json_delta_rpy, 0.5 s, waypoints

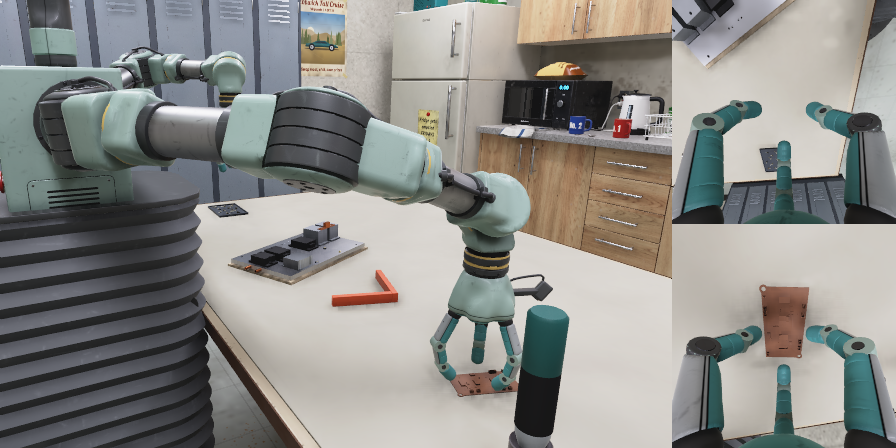R 485 -525 27, -1 0 -100, -77 -64 0, 58, tips 0 -37 147, 32 18 147, -32 18 147. L 416 297 209, 0 0 -100, -92 -40 0, 58, tips 0 37 146, 32 -19 147, -32 -18 147. Base. Camera -10 -979 421, 48 83 -27, 87 -50 1

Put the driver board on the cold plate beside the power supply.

{"right": {"position": {"x": 1.0, "y": 0.6, "z": -15.3}, "rotation": {"roll": 0.1, "pitch": -0.4, "yaw": -1.0}, "thumb": {"thumb_x": 0.0, "thumb_y": 0.2, "thumb_z": 0.5}, "index": {"index_x": 0.3, "index_y": 0.3, "index_z": 0.1}, "middle": {"middle_x": -0.4, "middle_y": 0.1, "middle_z": 0.1}}, "left": {"position": {"x": 0.1, "y": 0.0, "z": 0.0}, "thumb": {"thumb_x": 0.0, "thumb_y": -0.5, "thumb_z": -0.1}, "index": {"index_x": -0.2, "index_y": 0.2, "index_z": 0.0}, "middle": {"middle_x": 0.1, "middle_y": 0.2, "middle_z": 0.0}}, "base": {"forward": 0.0, "left": -0.1, "turn_left": 0.0}}
